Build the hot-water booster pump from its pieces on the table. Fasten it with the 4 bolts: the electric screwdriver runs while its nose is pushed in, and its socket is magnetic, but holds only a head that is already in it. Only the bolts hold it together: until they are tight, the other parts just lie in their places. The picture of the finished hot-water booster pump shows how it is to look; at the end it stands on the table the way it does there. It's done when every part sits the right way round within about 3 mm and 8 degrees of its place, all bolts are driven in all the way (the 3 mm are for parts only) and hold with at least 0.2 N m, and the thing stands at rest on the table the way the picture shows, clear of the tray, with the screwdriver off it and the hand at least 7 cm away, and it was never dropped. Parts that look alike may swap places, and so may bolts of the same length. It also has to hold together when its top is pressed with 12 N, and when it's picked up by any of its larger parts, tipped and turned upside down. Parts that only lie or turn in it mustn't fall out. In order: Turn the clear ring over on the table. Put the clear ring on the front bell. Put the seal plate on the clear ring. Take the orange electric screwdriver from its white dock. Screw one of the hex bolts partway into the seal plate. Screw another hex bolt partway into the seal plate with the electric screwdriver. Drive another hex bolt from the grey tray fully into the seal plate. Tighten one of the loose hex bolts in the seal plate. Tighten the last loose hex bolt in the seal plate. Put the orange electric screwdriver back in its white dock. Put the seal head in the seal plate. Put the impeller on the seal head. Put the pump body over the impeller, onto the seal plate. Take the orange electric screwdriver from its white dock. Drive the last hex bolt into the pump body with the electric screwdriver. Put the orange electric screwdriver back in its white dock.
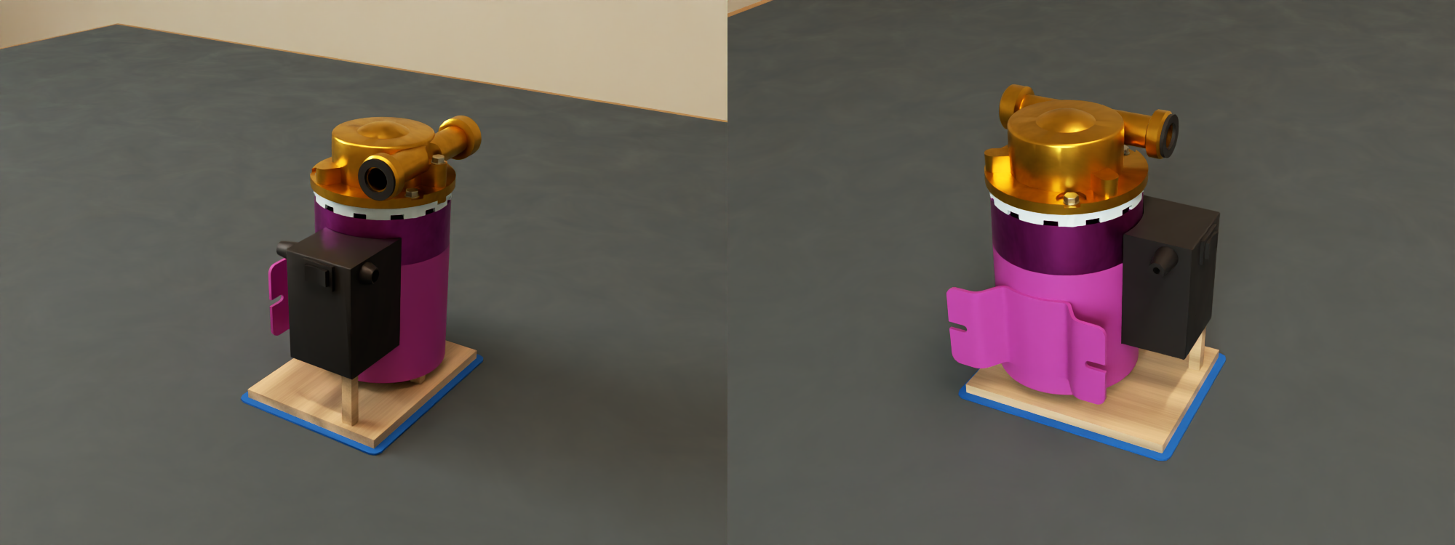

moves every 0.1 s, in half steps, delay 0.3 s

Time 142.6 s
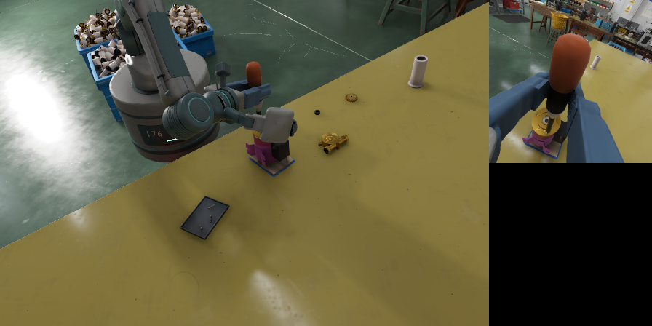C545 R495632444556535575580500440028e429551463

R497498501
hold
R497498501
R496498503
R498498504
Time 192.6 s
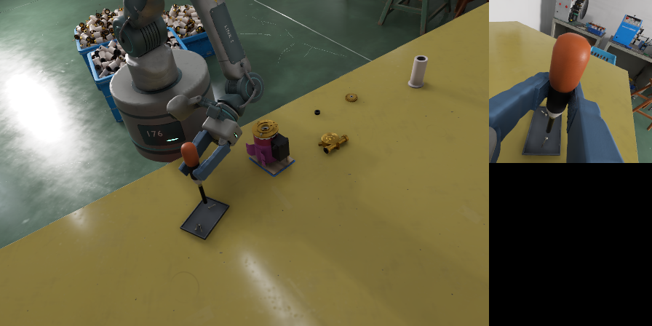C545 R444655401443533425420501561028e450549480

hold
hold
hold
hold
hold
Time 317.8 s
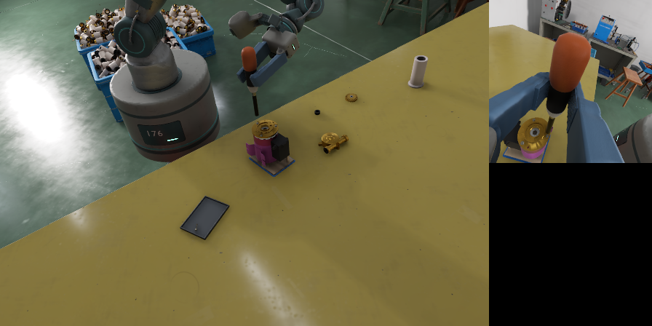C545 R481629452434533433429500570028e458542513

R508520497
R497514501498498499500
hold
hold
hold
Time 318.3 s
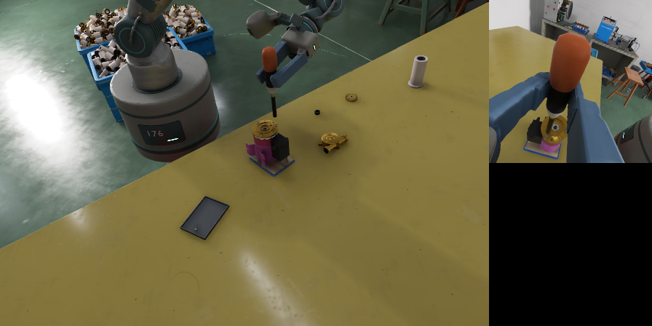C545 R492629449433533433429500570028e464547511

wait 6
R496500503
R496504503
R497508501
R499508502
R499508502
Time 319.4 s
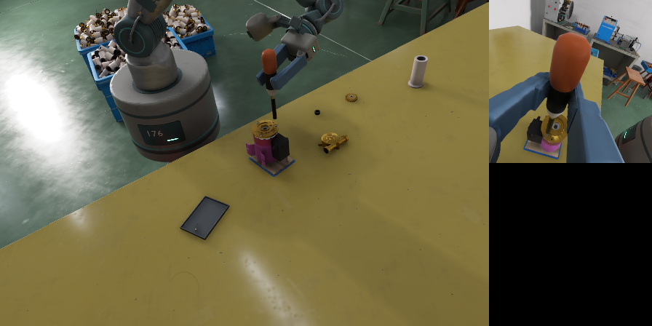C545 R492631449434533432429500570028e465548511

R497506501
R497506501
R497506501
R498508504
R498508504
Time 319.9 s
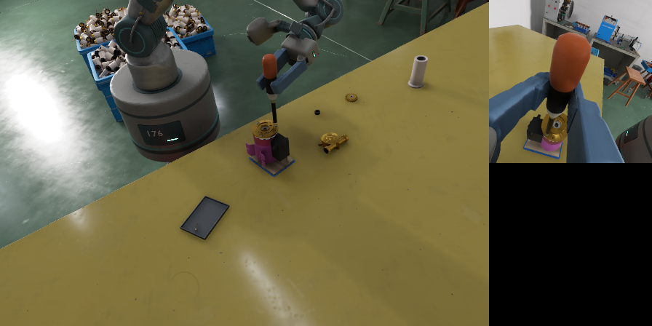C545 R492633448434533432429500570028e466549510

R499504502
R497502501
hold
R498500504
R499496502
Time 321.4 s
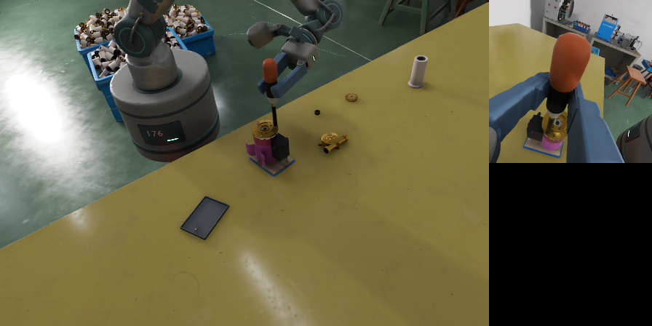C545 R492636448434533432429500570028e467550510

hold
R496502503
R496504503
R497506501
hold
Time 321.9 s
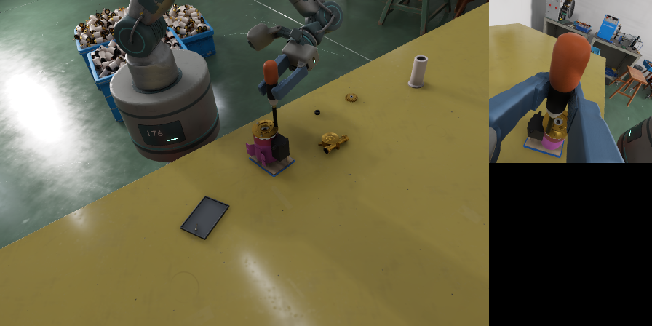C545 R492637448435533432428500569028e468551510

R497504501
R497506501
hold
hold
hold
hold
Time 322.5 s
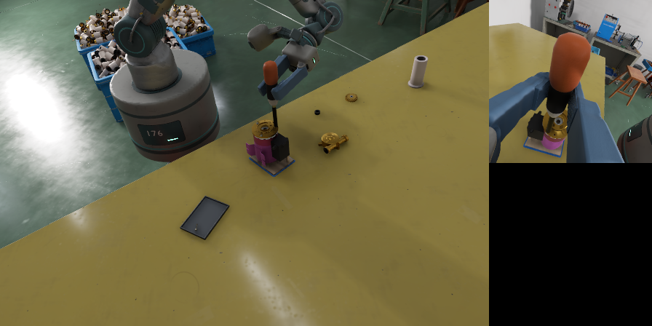C545 R492638449434533432429501570028e468551509

R497508501
hold
R497506501
hold
R497508501
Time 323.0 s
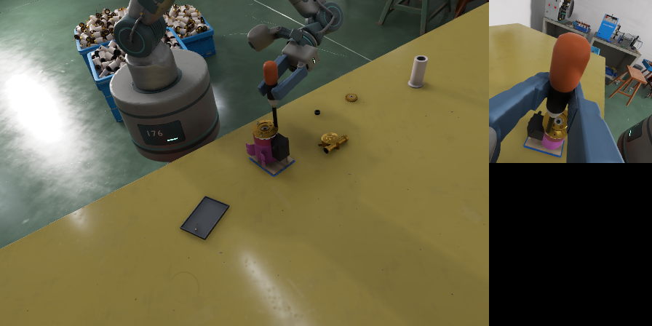C545 R492638449434533432429501570028e469551509

hold
hold
hold
R497506501
hold
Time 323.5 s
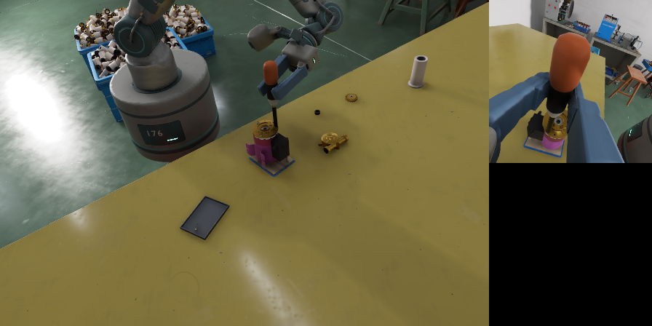C545 R492638449434532432429501570028e469551509

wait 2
R497504501
R497494501
R497482501
R496470503
R490458497
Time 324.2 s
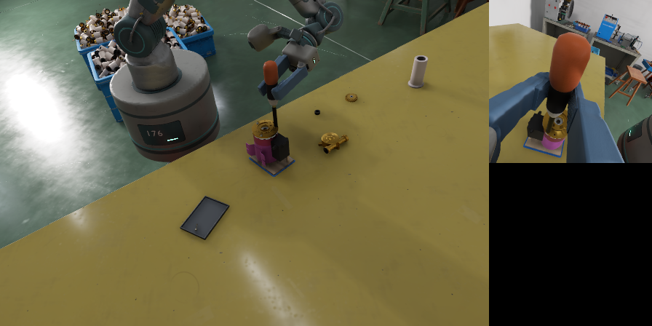C545 R492638449434532432429501570028e469551509

R474454485
R460458468
R452470462
R457486466
R475508483
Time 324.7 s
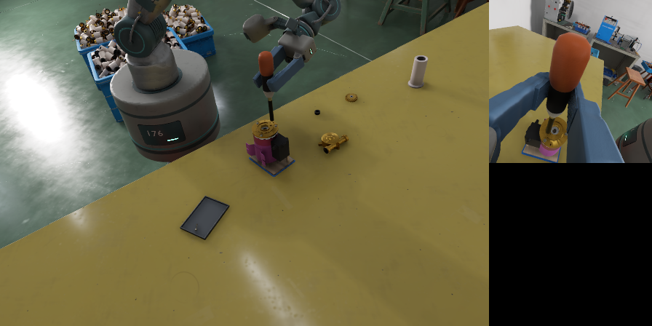C545 R489629446434533432429500570028e463547510

R493520496
hold
R498502504
hold
hold
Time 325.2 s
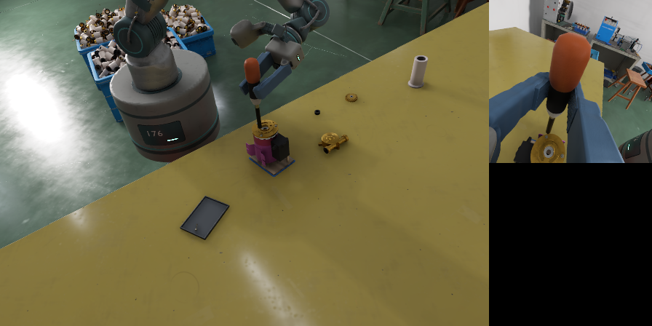C545 R482630440434533432429500570028e459544507

hold
R499496502500500500500
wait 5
R498498504
R498502504
R499506502
R497508501
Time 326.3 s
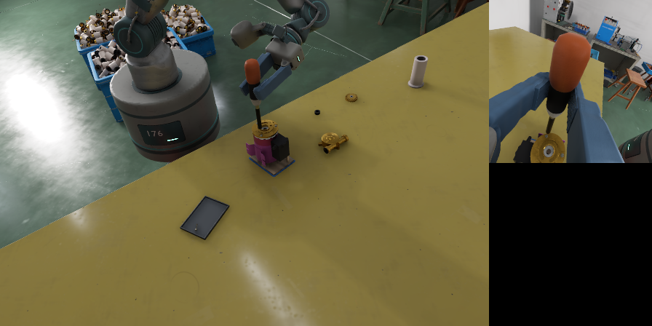C545 R482630440434533433429500570027e459544506

R497508501
R498508504
R498508504
R499508502
R499508502
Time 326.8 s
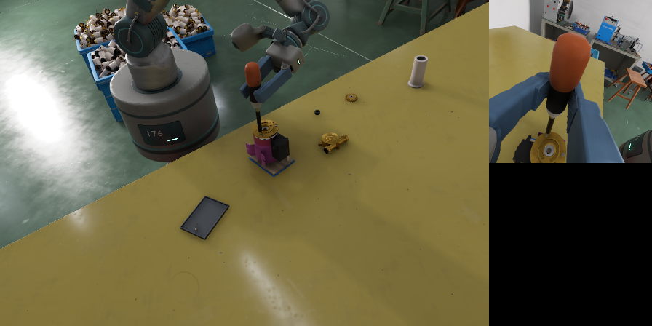C545 R482632440434533432429500570027e460545506

R499508502
R498506504
R497502501
R497500501
R496500503
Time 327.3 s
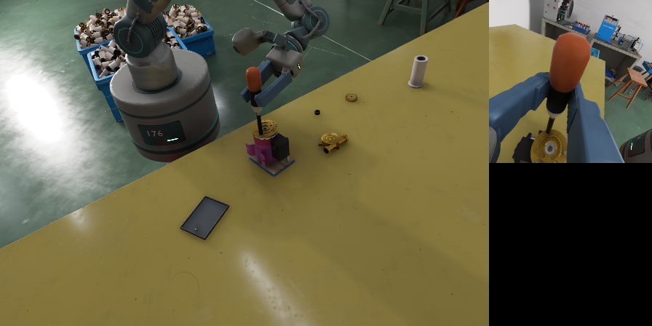C545 R482636440434533433429500570027e462547506

R499496502
R499496502
hold
hold
hold
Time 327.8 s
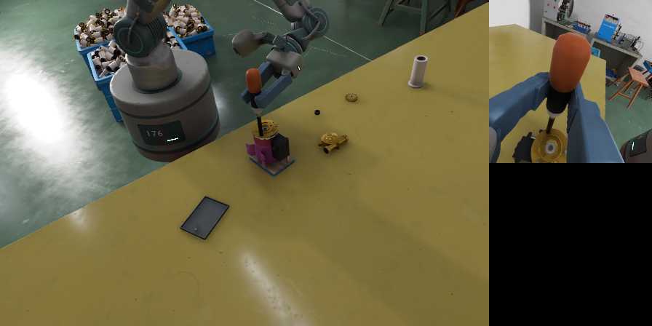C545 R482636440434533432429500570027e462547505

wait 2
R496498503
R496502503
R496506503
R497508501
hold
R497504501
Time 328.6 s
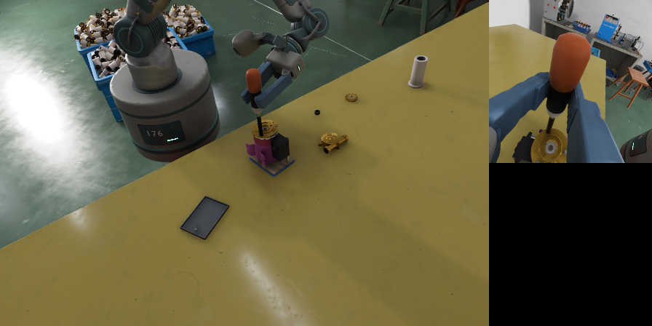C545 R482637440434533432429501570027e462547505

R497504501
R496506503
hold
hold
R497506501
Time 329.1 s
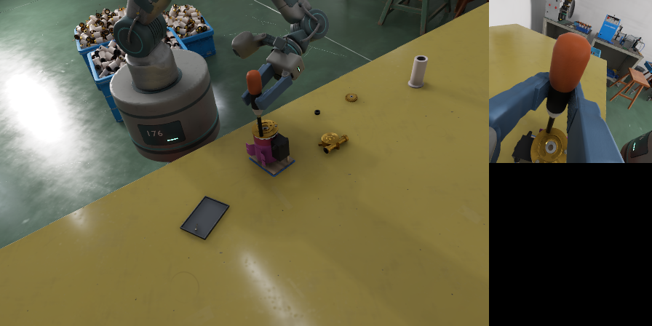C545 R482637440435533432428500569027e463547505

hold
hold
R497506501
R497508501
hold
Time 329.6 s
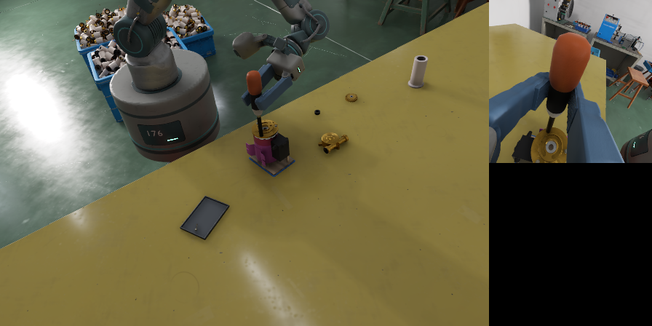C545 R482638440434533432428500570027e463548505

hold
hold
hold
hold
hold
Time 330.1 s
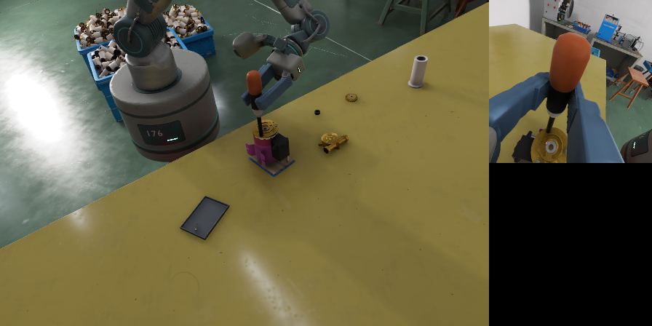C545 R482638440434533432429501570027e464548505

R497506501
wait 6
R496498503
R496486503
R496476503
R496468503
R496462503
R497466501
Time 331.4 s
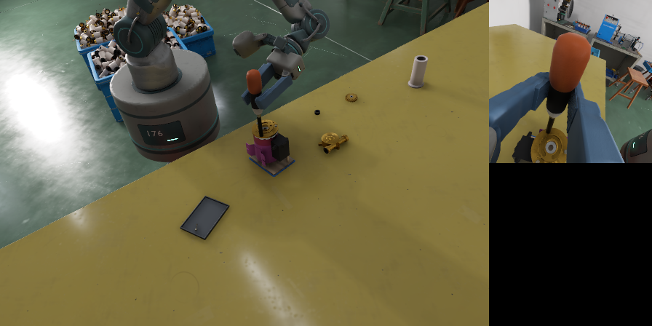C545 R482637440434533432429500570027e463547505

R499478502
hold
hold
hold
hold
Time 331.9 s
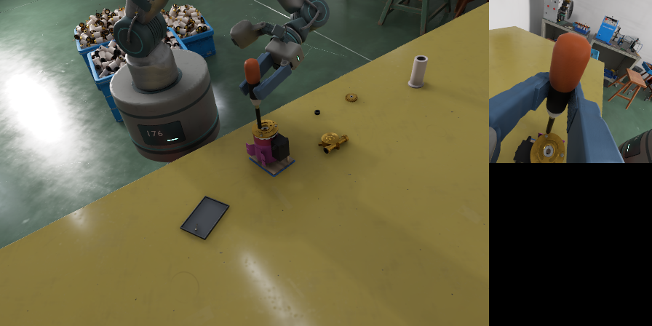C545 R482630440434533433429500570027e459544507

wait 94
R497498505
R491500518
R485504533
R482506540
R482506540
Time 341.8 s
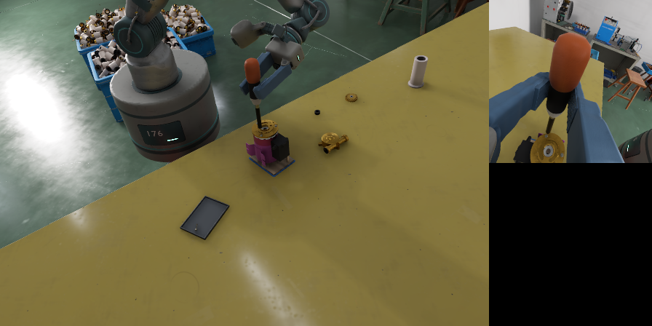C545 R482630440434533433429500570027e459544507

R484506530
R489508521
R495512511
R497512505
hold
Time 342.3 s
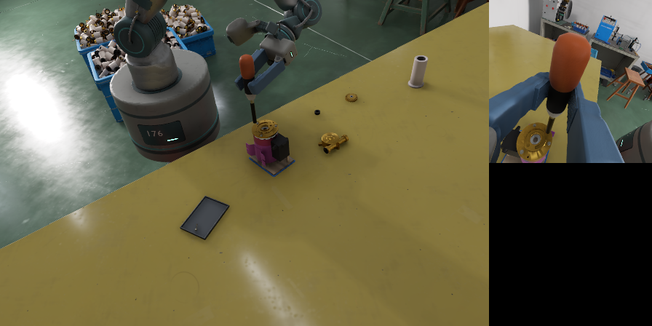C545 R478632449434533432428500570027e458542511

R496500503
hold
hold
R499496502
R499498502
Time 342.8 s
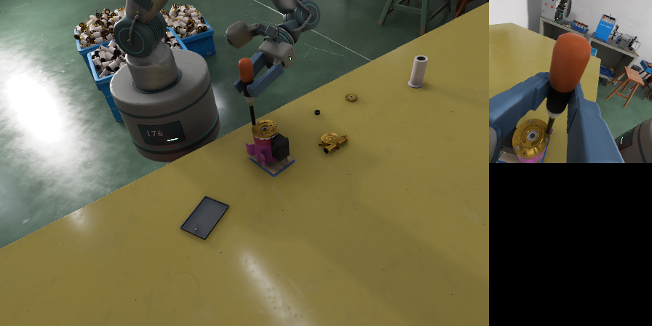C545 R477635450434533433429500570027e459543511

R499502502
R499502502
R499502502
R499500502
R499500502
hold
R499500502
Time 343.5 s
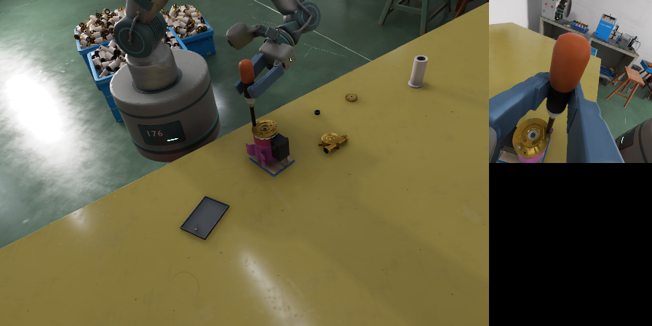C545 R478636450434533433429500570027e460544511

hold
R499496502
hold
hold
R496496503
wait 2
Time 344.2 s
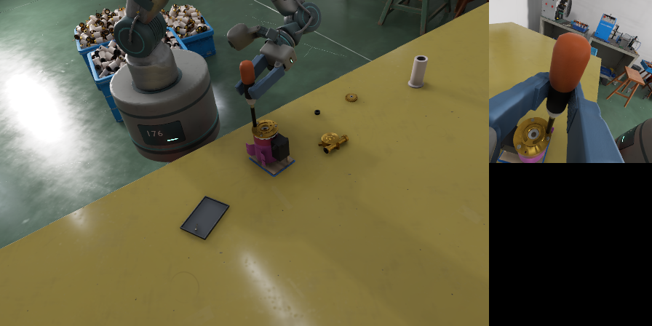C545 R478636450434533433429500570027e460544510

hold
R499498502
R499500502
R498502504
hold
hold
R499502502
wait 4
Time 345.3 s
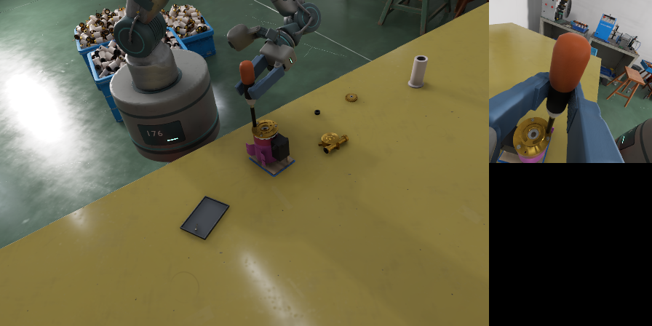C545 R478637450434532432429500570027e461545510

hold
hold
hold
hold
hold
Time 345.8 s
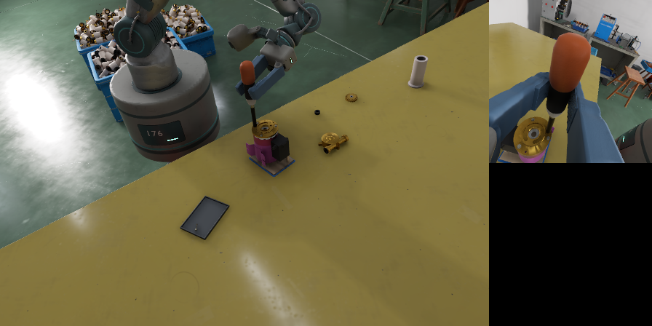C545 R478637450434533432429500570027e461545510

hold
hold
hold
hold
hold
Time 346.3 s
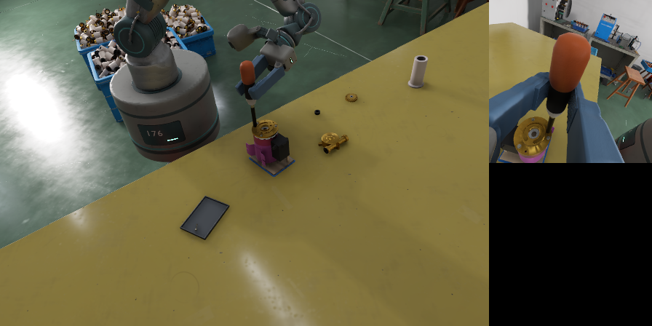C545 R478637450434533432429500570027e461545510

hold
hold
hold
R496502503
hold
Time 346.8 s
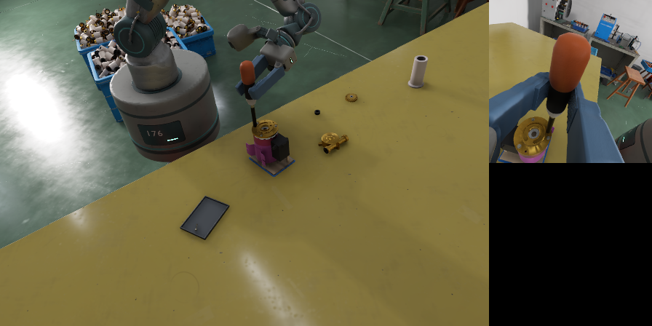C545 R478637450434533432429500570027e461545510

hold
hold
hold
hold
hold
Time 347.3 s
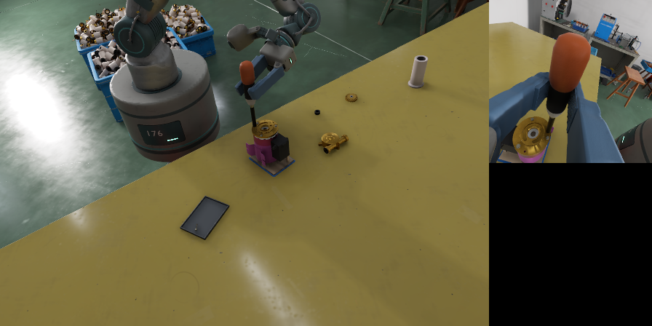C545 R478637450434533432428500570027e461544510

hold
hold
hold
hold
hold
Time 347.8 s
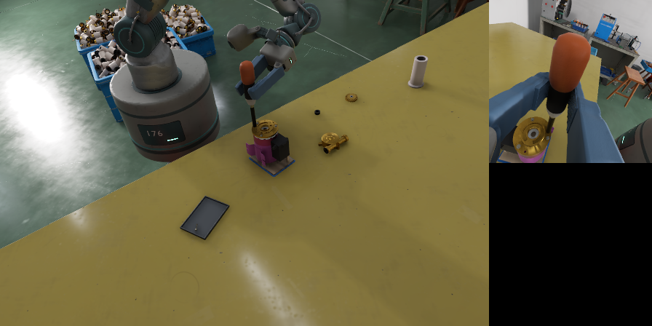C545 R478637450434533432429500570027e461545510

hold
hold
hold
hold
hold
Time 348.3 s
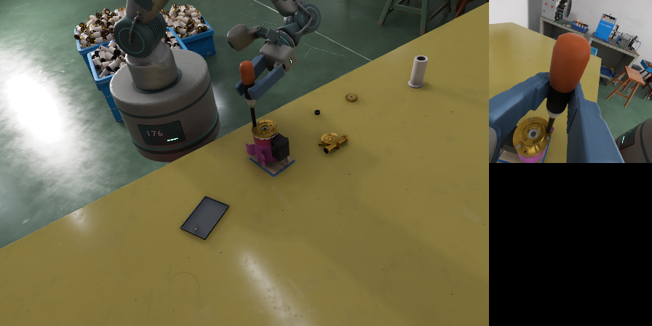C545 R478637450434533432429500570027e461545510

hold
hold
hold
hold
hold
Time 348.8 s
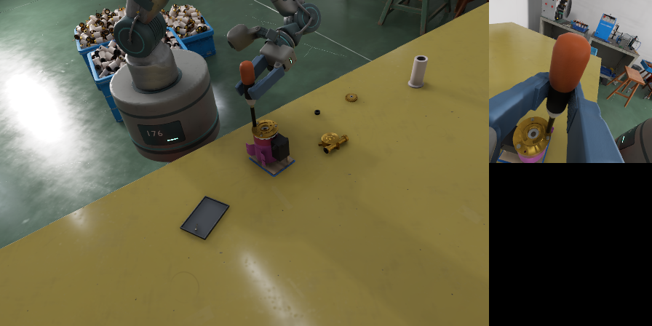C545 R478637450434533432429500570027e461545510

hold
hold
hold
hold
hold
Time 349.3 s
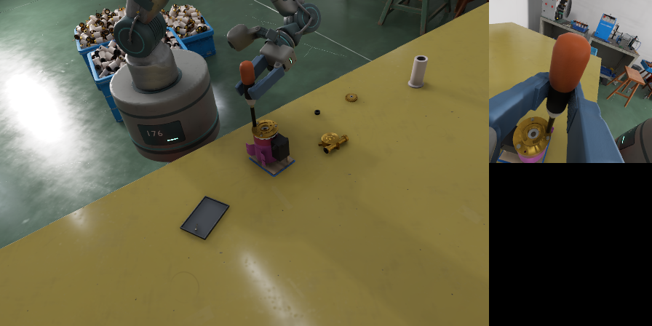C545 R478637450434533432429500570027e461545510

hold
hold
hold
hold
hold
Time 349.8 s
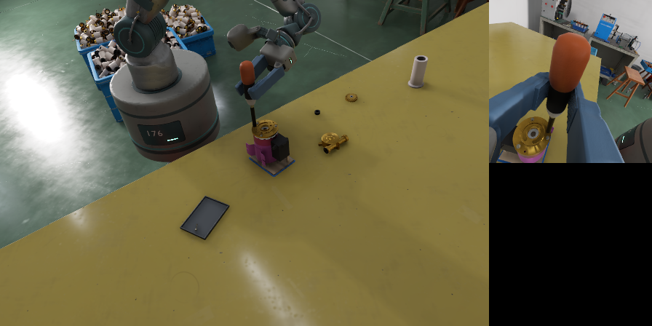C545 R478637450434533432429500570027e461545510

hold
hold
hold
hold
hold
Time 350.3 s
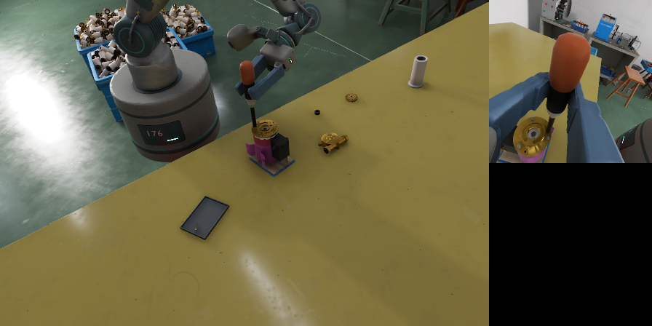C545 R478637450434533432429500570027e461545510

hold
hold
hold
hold
hold
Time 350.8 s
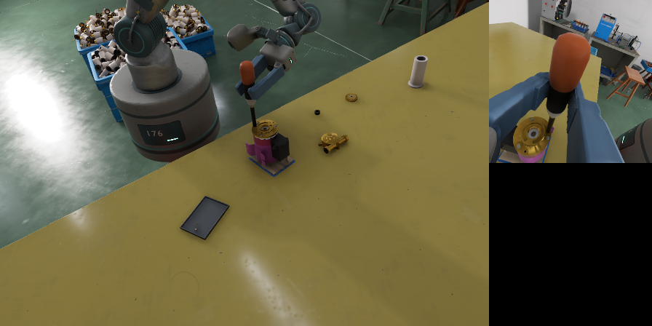C545 R478637450434533432429500570027e461544510

hold
hold
hold
hold
hold
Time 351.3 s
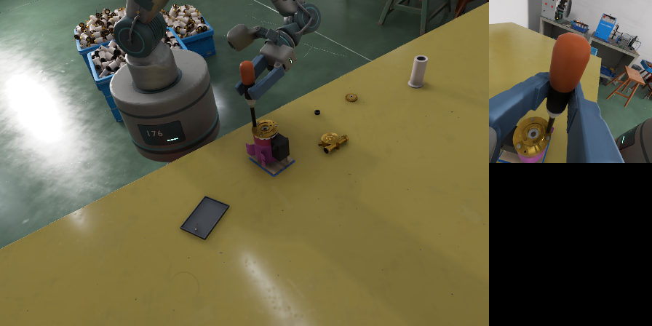C545 R478637450434533432429500570027e461545510

hold
hold
hold
hold
hold
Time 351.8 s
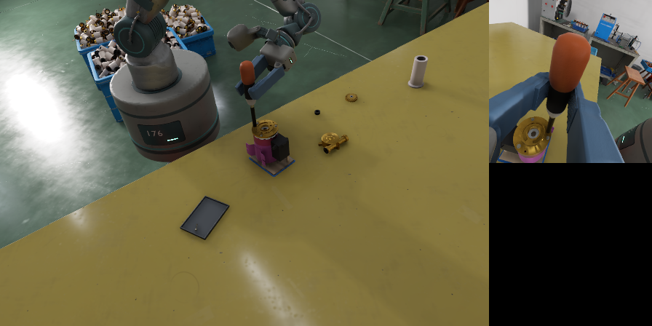C545 R478637450434533432429500570027e461545510

hold
hold
hold
R497496501
R499486502
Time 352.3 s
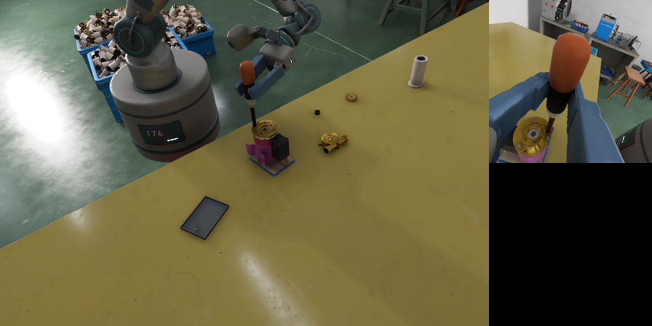C545 R478637450434533432429500570027e461544510

R499474502
R503462504
R519462512500494500500
R550470526500484500500
R576482537498478499500
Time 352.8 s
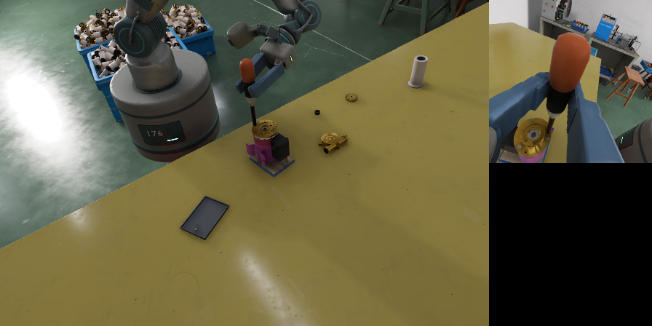C545 R478635450434533433429500570027e459543511

R591490542498474499500
R594494544500472500500
R593496546500472500500
R593498546498472499500
R598498546498472499500
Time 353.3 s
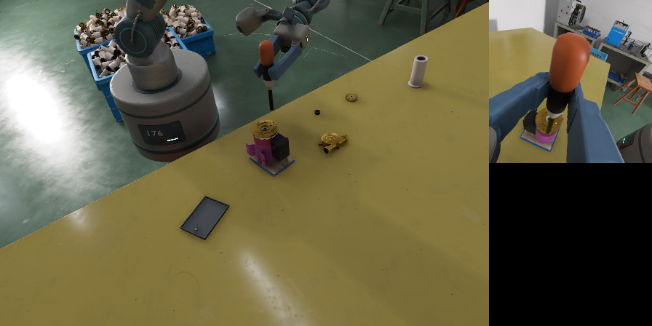C545 R493629457444533424419500559027e460543517

R598496546500472500500
R598496546501472498500
R597496548499472497500
R597496548499472497500
R598496546500470500500
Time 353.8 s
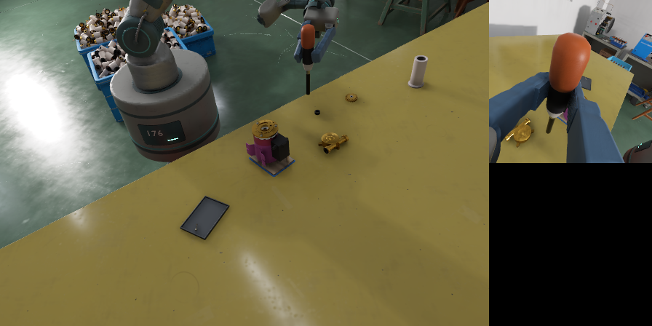C545 R520628469465533412407499537027e468548526

R596496545500470500500
R598496546499470497500
R598498546499472497500
R598498546500472500500
R598496546500470500500
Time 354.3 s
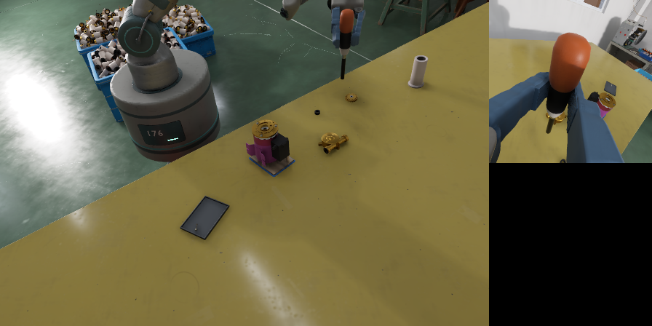C545 R546628481488533406401499512027e474555534

R597496548501470498500
R595496547499470497500
R597496548499470497500
R599496548501470498500
R600496547501470498500
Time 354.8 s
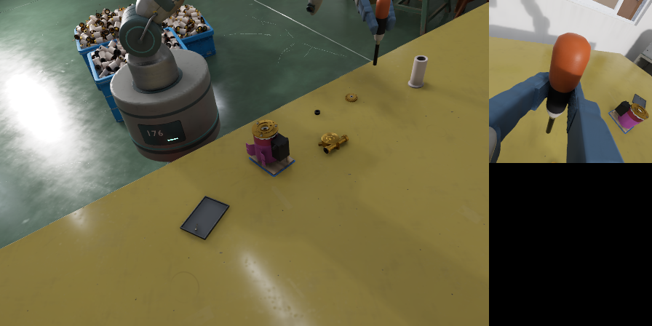C545 R572628494512533406401499487027e481564541

R598498546498470499500
R593500546498472499500
R583504540501474498500
R561510529501480498500
R533518515499488497500
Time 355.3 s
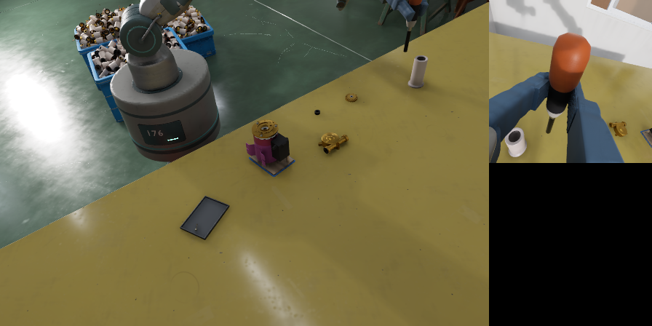C545 R599628507535533412407499462027e488576545

R513518505
R501508498
hold
hold
hold
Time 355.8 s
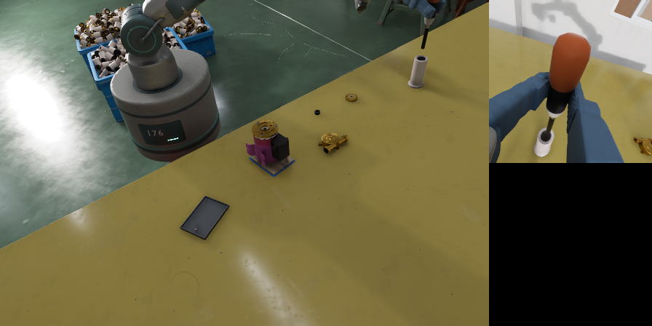C545 R613632514547532418414500450027e492586547

R498498499
hold
hold
R496510498503498499500
R497534496
